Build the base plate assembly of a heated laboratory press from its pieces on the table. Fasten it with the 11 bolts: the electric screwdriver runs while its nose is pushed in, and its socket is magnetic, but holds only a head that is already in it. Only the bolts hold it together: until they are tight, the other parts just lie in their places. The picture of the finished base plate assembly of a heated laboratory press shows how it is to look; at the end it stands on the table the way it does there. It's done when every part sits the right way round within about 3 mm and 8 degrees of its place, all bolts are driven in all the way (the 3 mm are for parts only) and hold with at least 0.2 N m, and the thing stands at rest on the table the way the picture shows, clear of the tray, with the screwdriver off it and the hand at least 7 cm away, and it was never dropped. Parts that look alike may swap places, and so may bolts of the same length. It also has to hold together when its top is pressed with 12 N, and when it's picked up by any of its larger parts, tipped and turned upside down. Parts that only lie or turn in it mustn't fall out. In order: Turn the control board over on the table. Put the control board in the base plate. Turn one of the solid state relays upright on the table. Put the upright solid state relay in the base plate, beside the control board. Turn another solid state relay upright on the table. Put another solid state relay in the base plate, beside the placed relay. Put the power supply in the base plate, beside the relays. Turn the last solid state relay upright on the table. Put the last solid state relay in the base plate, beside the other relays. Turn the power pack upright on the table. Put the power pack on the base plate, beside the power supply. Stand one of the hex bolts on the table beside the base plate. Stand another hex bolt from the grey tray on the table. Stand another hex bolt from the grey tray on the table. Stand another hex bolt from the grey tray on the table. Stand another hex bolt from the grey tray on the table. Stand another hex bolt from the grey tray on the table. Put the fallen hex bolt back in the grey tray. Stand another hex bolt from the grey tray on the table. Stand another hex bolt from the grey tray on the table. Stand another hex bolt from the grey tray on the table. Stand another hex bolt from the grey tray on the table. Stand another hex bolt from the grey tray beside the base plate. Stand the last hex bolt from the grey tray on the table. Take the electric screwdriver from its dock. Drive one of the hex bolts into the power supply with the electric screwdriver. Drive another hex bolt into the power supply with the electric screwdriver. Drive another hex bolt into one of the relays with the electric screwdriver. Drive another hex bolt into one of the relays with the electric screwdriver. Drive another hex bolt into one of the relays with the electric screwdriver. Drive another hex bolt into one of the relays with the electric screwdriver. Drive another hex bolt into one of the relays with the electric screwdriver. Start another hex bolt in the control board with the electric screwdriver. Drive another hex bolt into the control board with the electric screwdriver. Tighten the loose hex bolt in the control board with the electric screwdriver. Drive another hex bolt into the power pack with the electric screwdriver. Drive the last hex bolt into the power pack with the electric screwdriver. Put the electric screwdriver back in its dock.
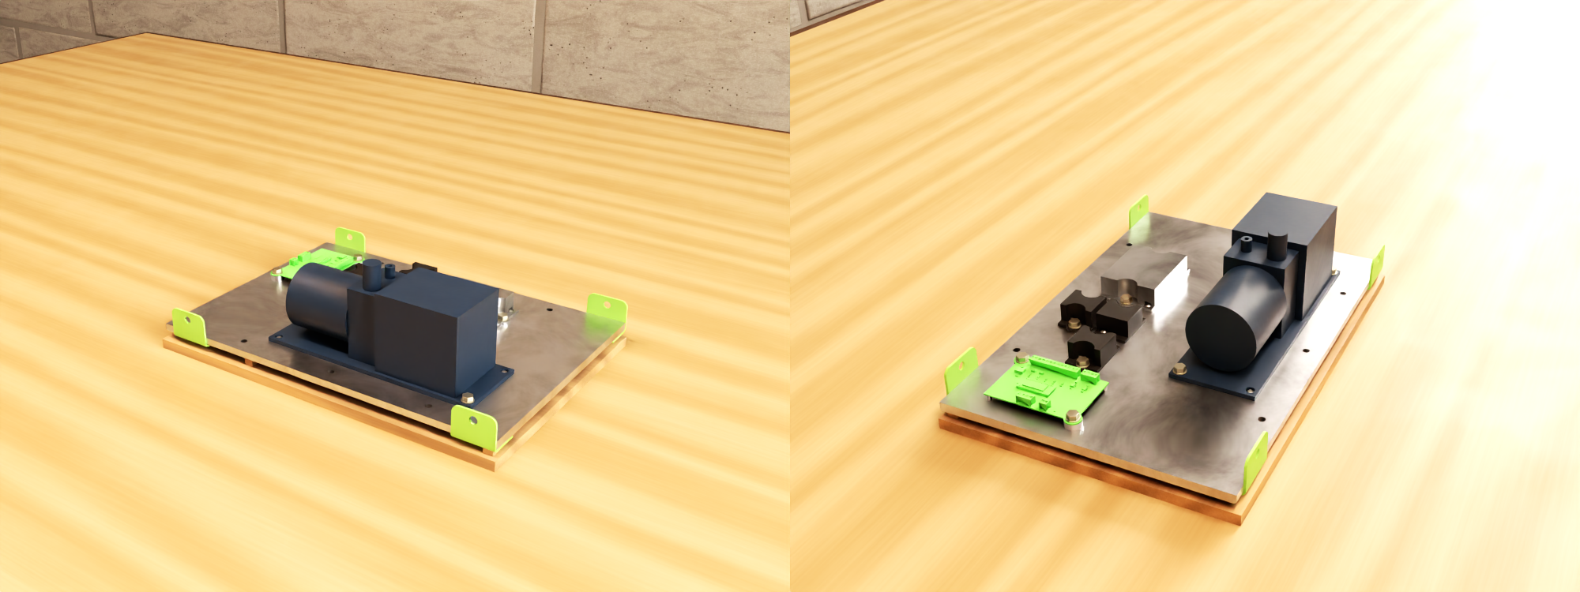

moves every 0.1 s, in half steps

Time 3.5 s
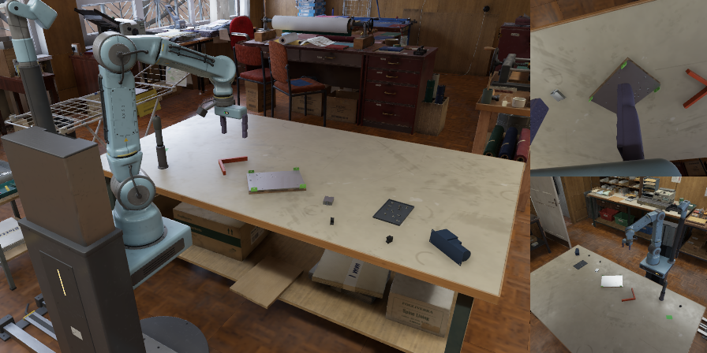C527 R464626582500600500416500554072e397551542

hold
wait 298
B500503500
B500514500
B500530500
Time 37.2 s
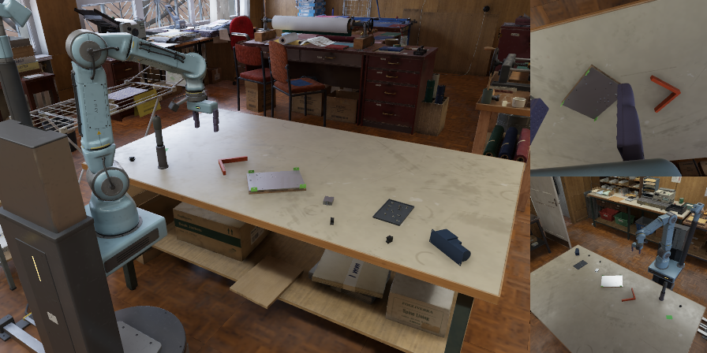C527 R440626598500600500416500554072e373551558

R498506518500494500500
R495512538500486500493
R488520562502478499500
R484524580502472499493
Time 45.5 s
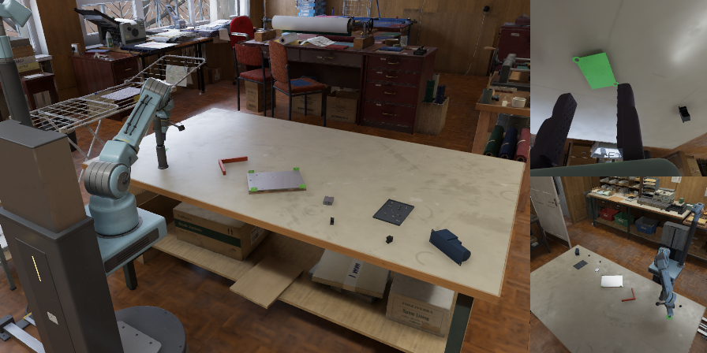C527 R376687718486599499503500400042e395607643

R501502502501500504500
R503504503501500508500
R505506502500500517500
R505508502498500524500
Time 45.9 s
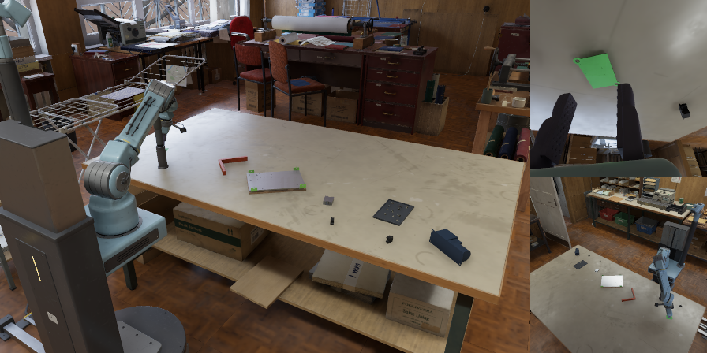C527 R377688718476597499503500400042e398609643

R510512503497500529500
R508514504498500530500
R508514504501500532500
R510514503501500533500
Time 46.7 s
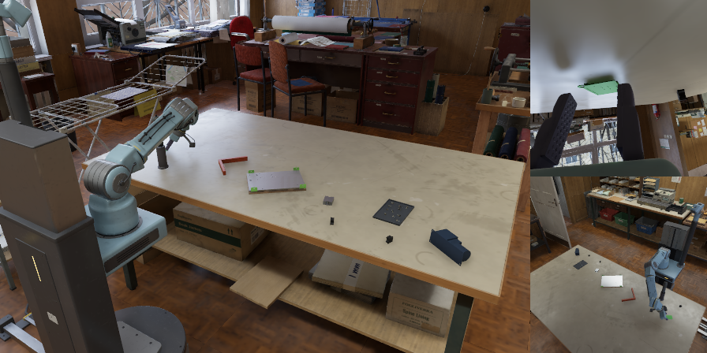C527 R379696720440580498504500400042e414627644

R494514500
R496508499
R496504499
hold
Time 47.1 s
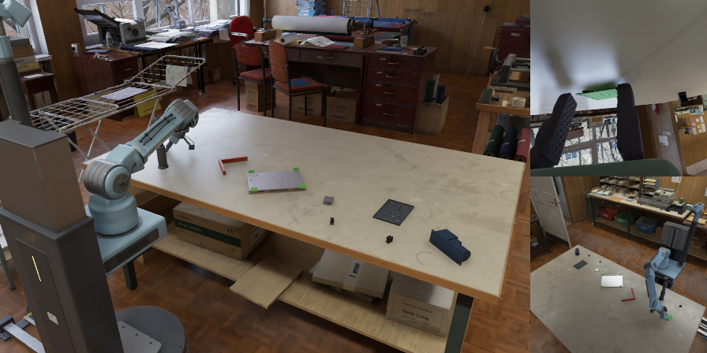C527 R378697720439579498504501400042e415629644

hold
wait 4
R501500502500500500503
R501500502500500500503
R499500503500500500495
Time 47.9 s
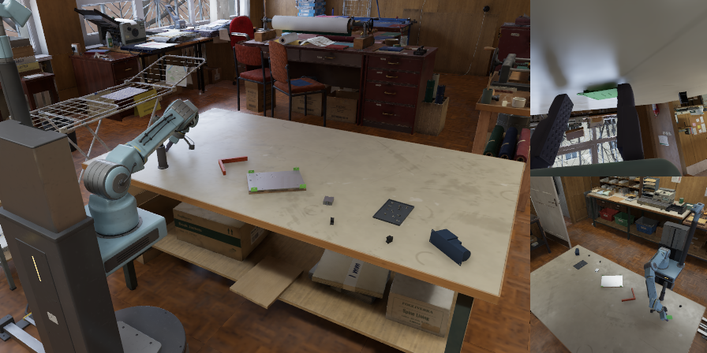C527 R378697720439579498504501400044e415629644

R499500503
R499500503500500500497
R501500502
R501500502500500500496
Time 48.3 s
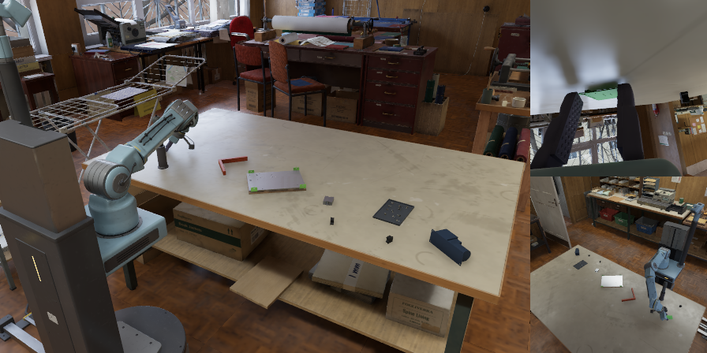C527 R378697720439579498504501400035e414629645

hold
hold
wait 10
R500496500
R499490498
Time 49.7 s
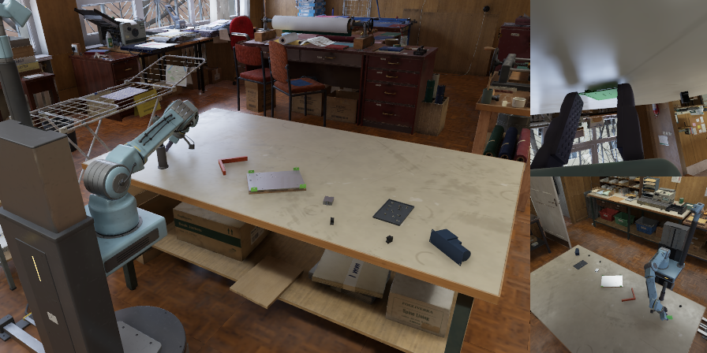C527 R378697721439579498504501400035e414629645

R497480497500500494500
R493470498499500485500
R484468497500500477500
R480472497502500470500
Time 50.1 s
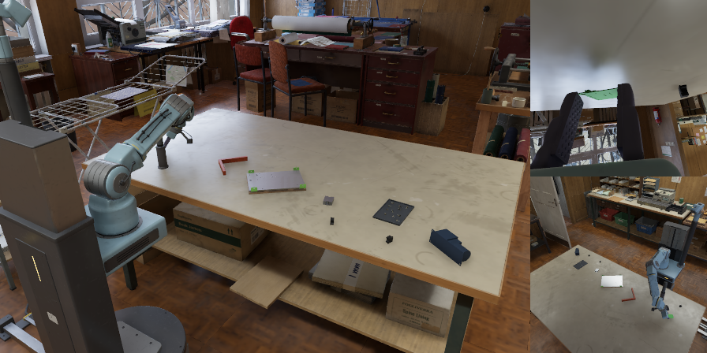C527 R376691720447585498503500400035e410622644

R477478495502500465500
R477486495502500463500
R479490495501500461500
R479492495502500463500
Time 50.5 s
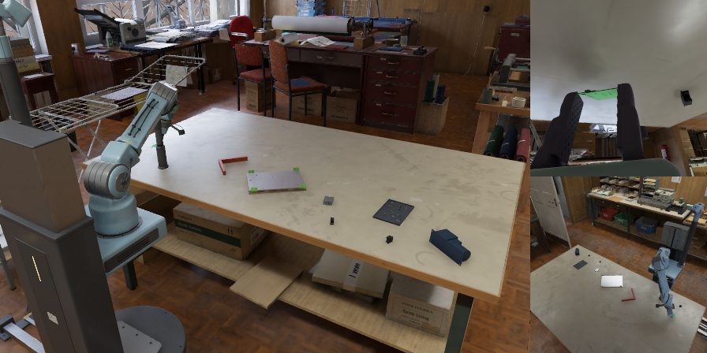C527 R372688719472596499503500400035e398610644

R477492495502500463500
R478492493501500461500
R478494493502500463500
R477494495502500463500
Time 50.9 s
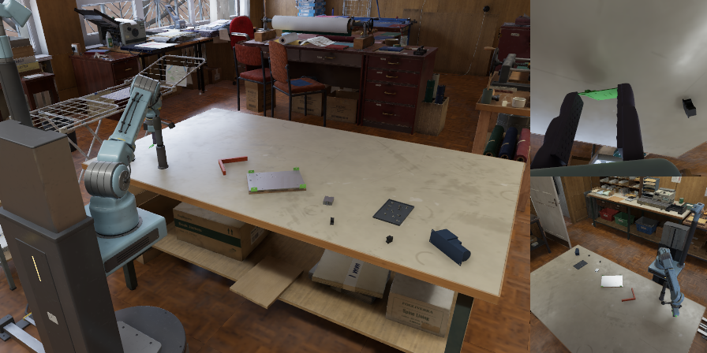C527 R367686718499600501503501400035e384603644

R477496495499500462500
R476496494500500464500
R479496495502500463500
R479496495502500463500
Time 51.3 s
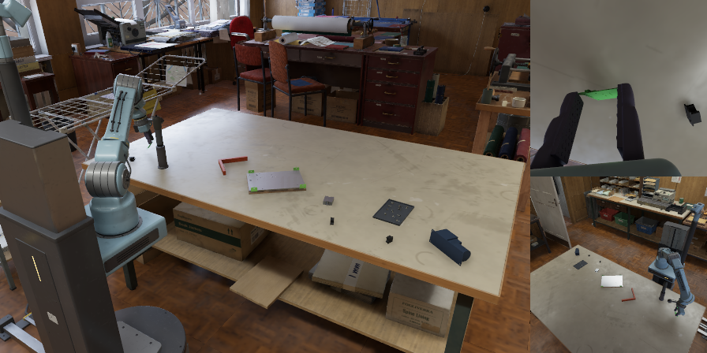C527 R362685716527596501503500400035e368602644

R477496495502498463500
R477498495501498461500
R477498495501500461500
R477498495501500461500
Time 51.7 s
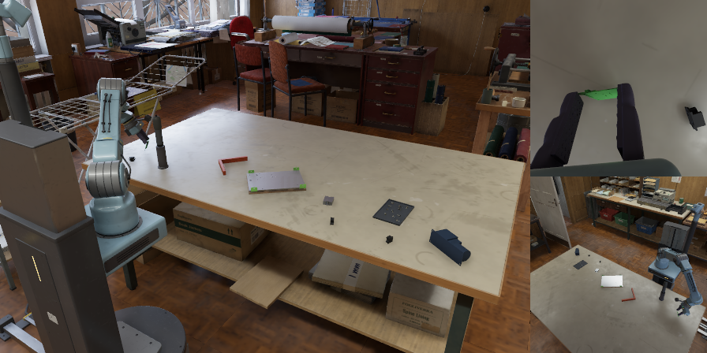C527 R358685716549587502503500400035e352605644

R478498493500500464500
R476498494500500464500
R475496494502500463500
R475498494502500463500
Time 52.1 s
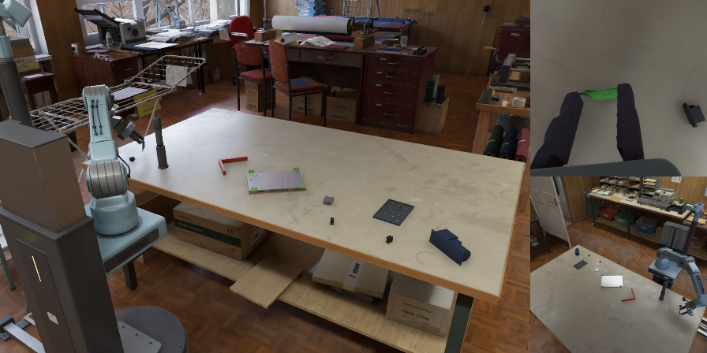C527 R352684714574568503503500400035e337612644

R475500494500500464500
R475500496500500464500
R475502494501500461500
R475504494501500461500
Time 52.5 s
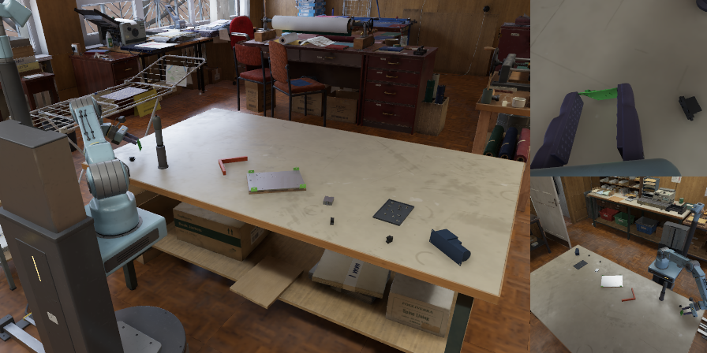C527 R347684713589545503503500400035e324624643

R475510496501500466500
R477518495502500470500
R482522496
R487520498500500500500
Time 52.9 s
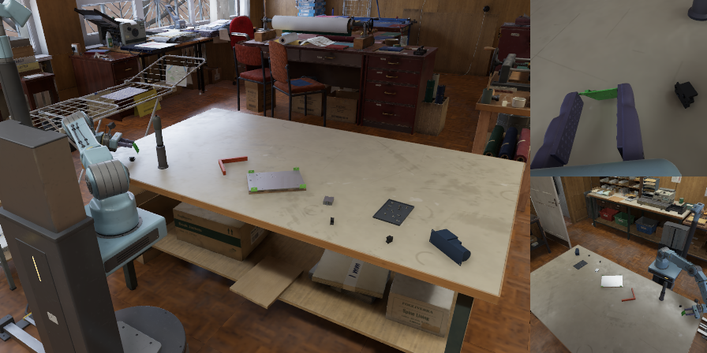C527 R342687712597525503503500400035e316637642

R491514499499500515500
R491512499497500529500
R491512499498500537500e535450509
R493512498497500539505
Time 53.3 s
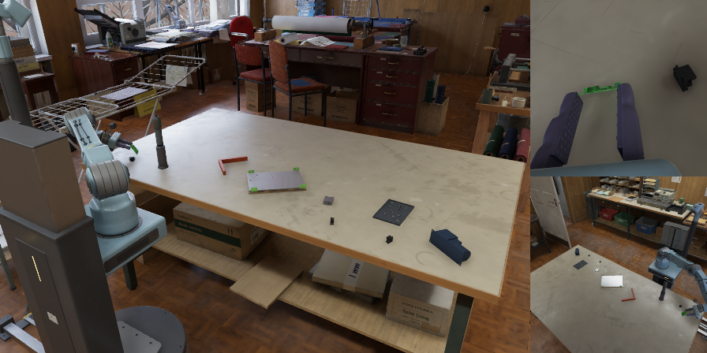C527 R339689712591542504504501400036e320631643

R491512499497500539500
R493512498497502539500
R493512498497502539500
R493510498497502539500
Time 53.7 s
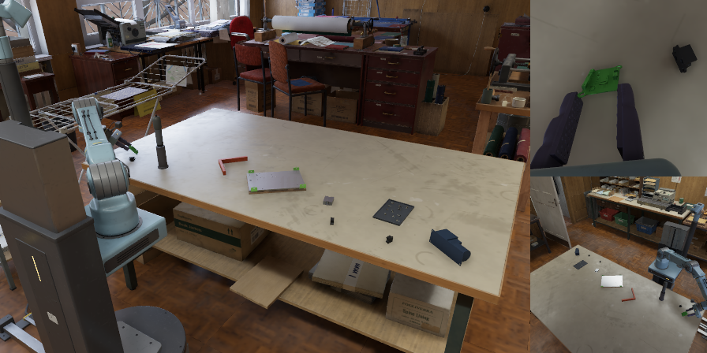C527 R337691712576565503504500400035e328622644

R493510498497502539500
R493512498499502539500
R493512498499500539500
R493512498497500539500
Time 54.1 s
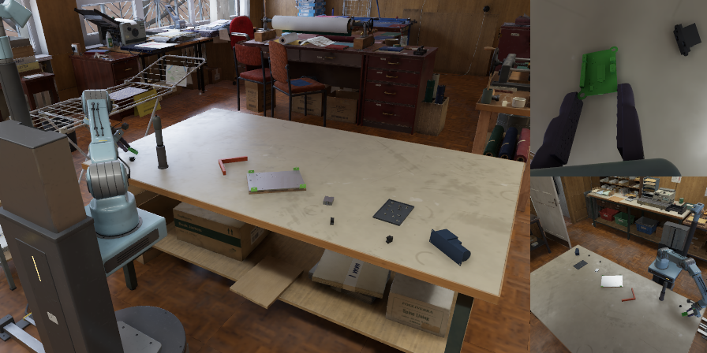C527 R335693712558581502503500400035e338614645

R496512499497500539500
R496510499499502539500
R496510499499502539500
R494510500499500539500
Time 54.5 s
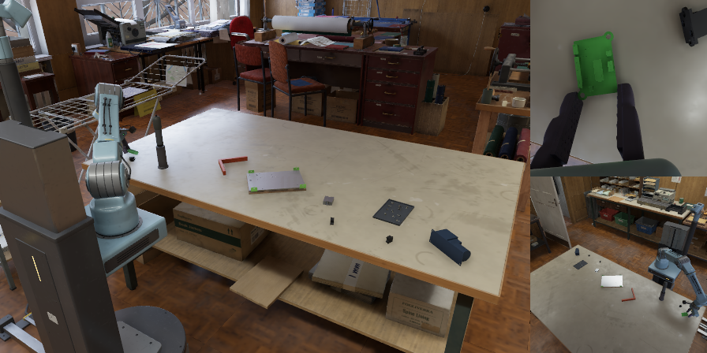C527 R334695712530595501503500400035e351610646

R496510501499500539500
R497508499498500537500
R498508501500500530500
R498504501501502521500
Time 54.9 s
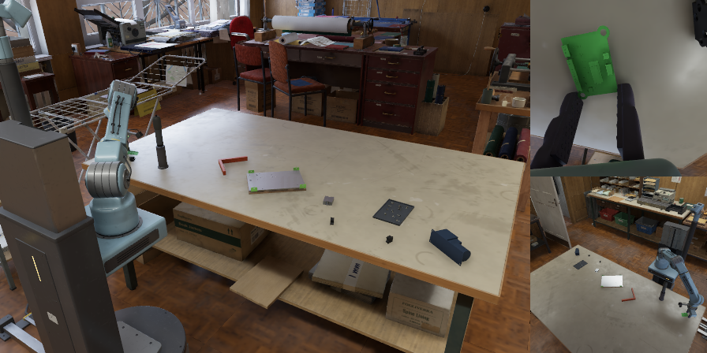C527 R333697712505600500504500400035e363609648

R497502499500500513500
R500500500499500504500
hold
hold
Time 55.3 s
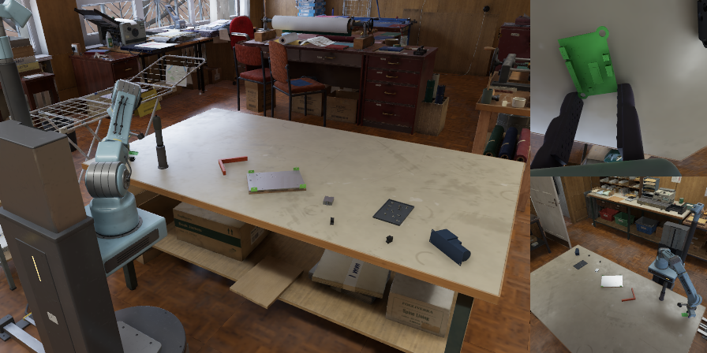C527 R333698712500600500503500400035e366609648

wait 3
R500500500500500500515
R500500500500500500507
hold
hold
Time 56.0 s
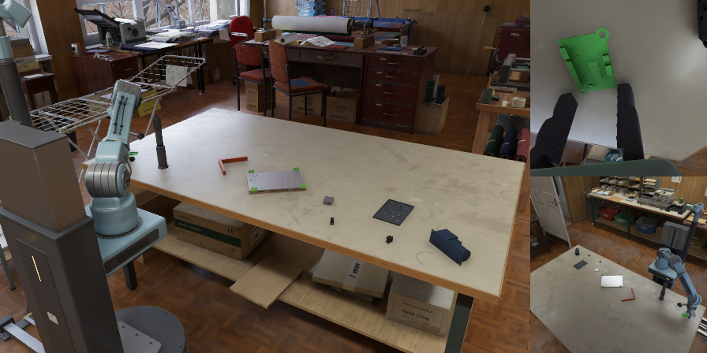C527 R333698712500600500503500400042e366609648

hold
R499498498
R499492496
R499476496
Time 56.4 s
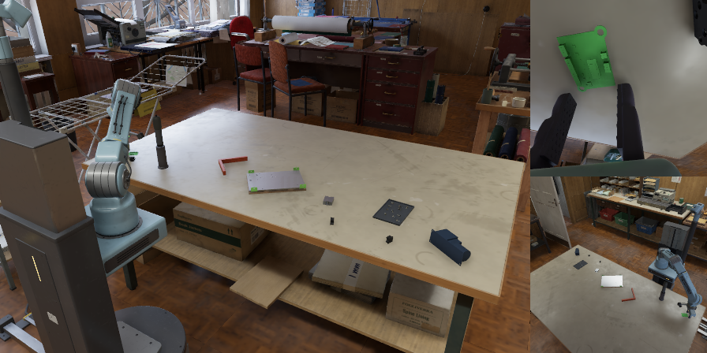C527 R333696711500600500503500400042e366608647

R501462497
R500460500
R500468500
R500484500
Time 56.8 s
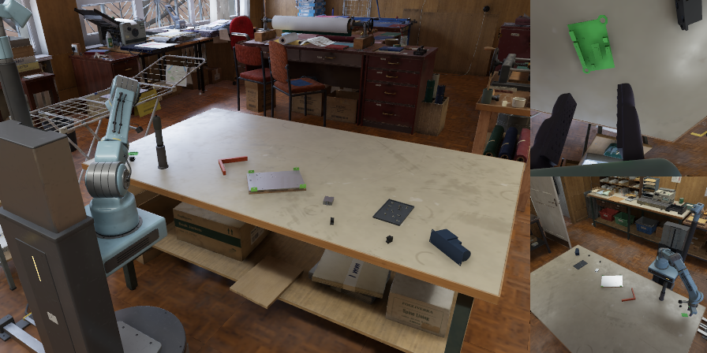C527 R333689711500600500503500400042e366604645

hold
hold
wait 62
R500500500500500500503
R506498500
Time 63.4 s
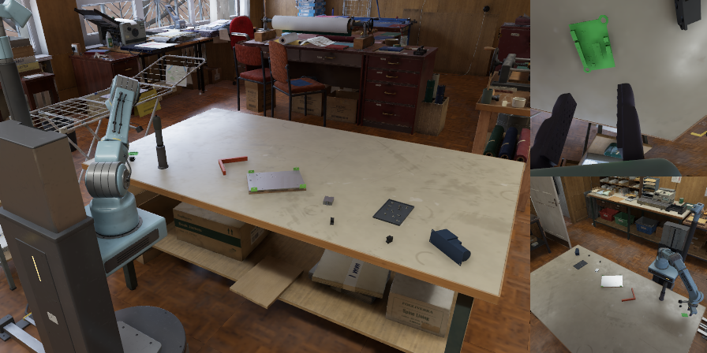C527 R333689711500600500503500400043e366604645

R517498500500504500496
R526496501500506500500
R530496502500506500500
R528496501500506500500
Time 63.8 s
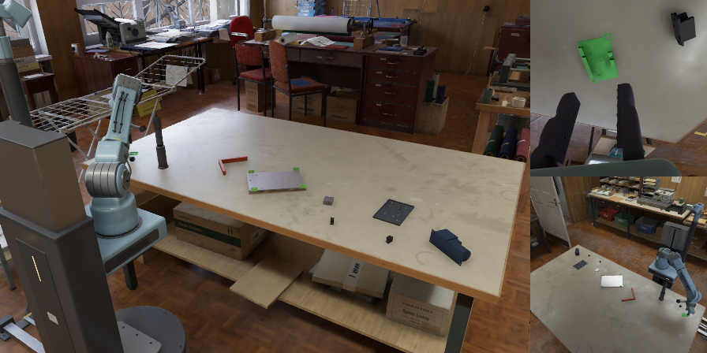C527 R338688711500600500500500400039e369602644

R519498500
R511498500
hold
hold
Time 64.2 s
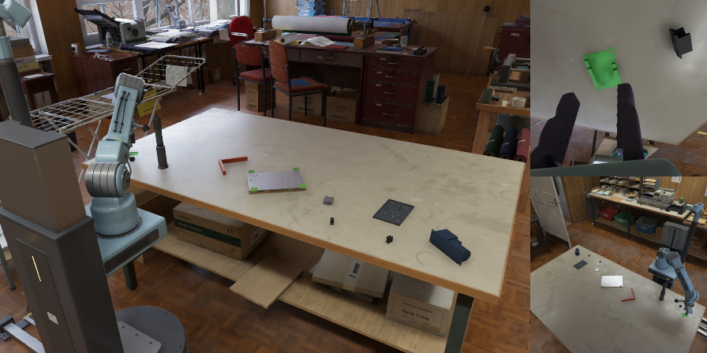C527 R341687712500600500498500400039e371602644

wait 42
R500502500
R500506500
R499514498500502500500
R497526499
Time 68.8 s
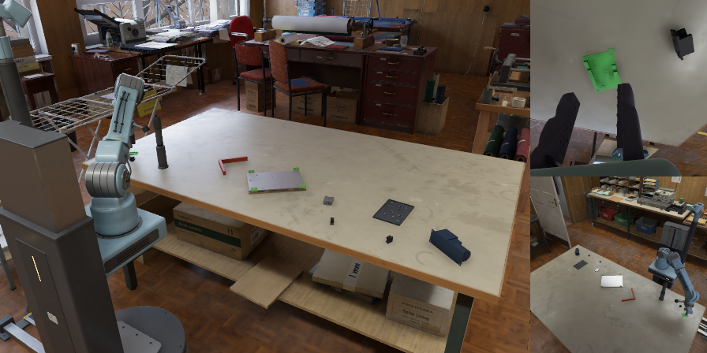C527 R340689711500600500498500400039e370602644

R496536501
R496536501502500499500
R498532501
R498522501
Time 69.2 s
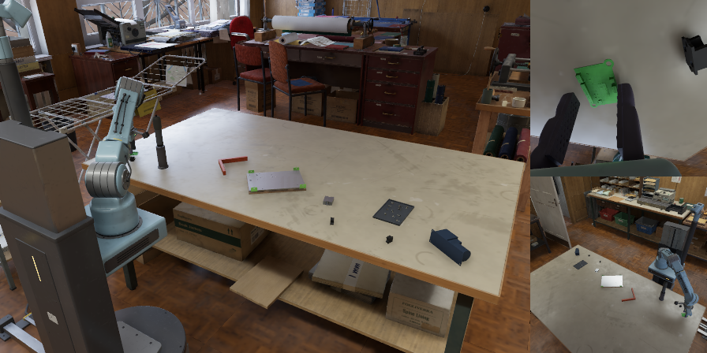C527 R340696712500600501497501400039e370606646

R500514500
hold
hold
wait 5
R501500502500500500497
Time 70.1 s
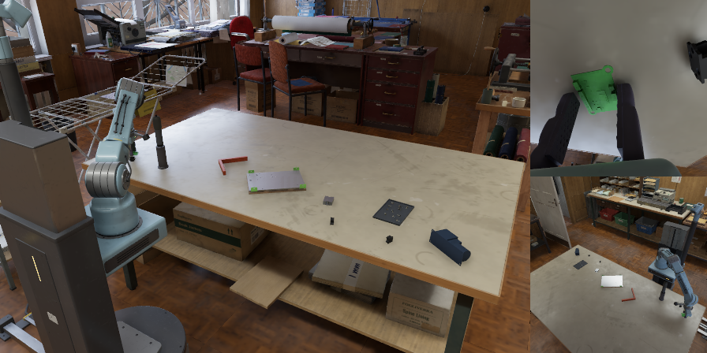C527 R340698712500600501497501400039e370607647

hold
R499502503500500500495
R499500504
R501500504500500500490
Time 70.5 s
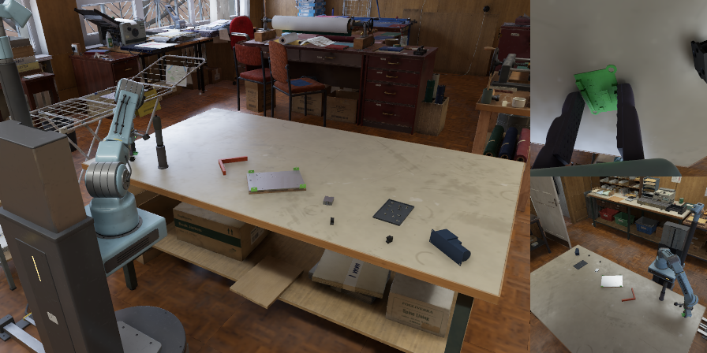C527 R340698712500600501497501400032e369607647

hold
hold
hold
hold
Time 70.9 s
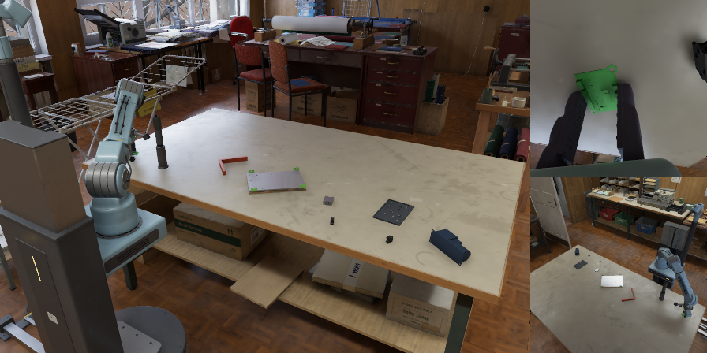C527 R340698712500600501497501400031e370607647

R499500498500500500490
hold
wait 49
R501498502
R501492502
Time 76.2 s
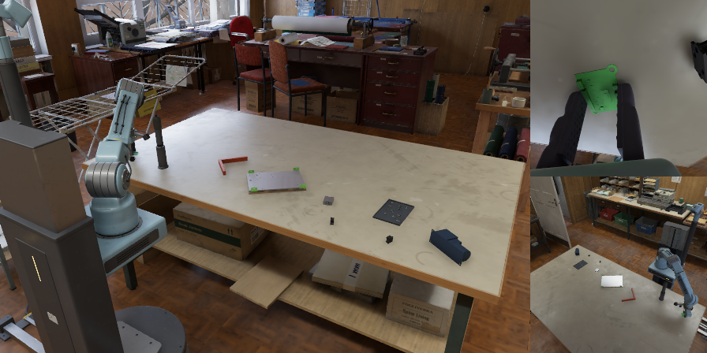C527 R340698712500600501497501400031e370607647

R506480500500502500500
R520464497500506500500
R540452494500510500500
R561454491500514500500e541464479
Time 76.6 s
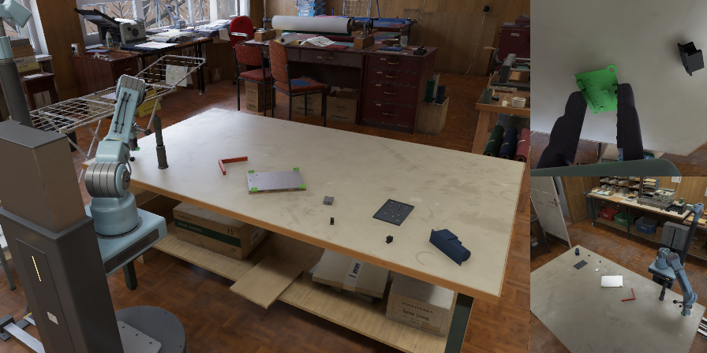C527 R344691712500600501493501400031e372602644

R577462489500518500500
R587470488498520501500
R586478486498522501500
R589482487500522500500
